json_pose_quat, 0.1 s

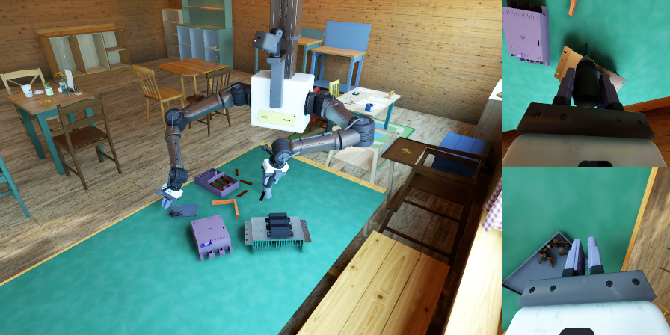R 566 -425 56, 36 -33 -87, -2 -94 35, 10. L 504 103 304, -16 -30 -94, -64 76 -13, 37. Base. Camera 1535 409 1024, -80 -30 -53, -36 93 0
{"right": {"position": [0.566, -0.425, 0.056], "rotation": [0.176, 0.967, 0.023, 0.183], "gripper": 0.010}, "left": {"position": [0.504, 0.103, 0.304], "rotation": [0.126, 0.329, -0.929, 0.117], "gripper": 0.037}, "base": [0.000, 0.000, 0.000]}

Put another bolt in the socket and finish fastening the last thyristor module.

{"right": {"position": [0.553, -0.404, 0.052], "rotation": [0.116, 0.988, -0.017, 0.096]}, "left": {"position": [0.500, 0.156, 0.313], "rotation": [0.064, 0.391, -0.917, 0.048], "gripper": 0.000}}
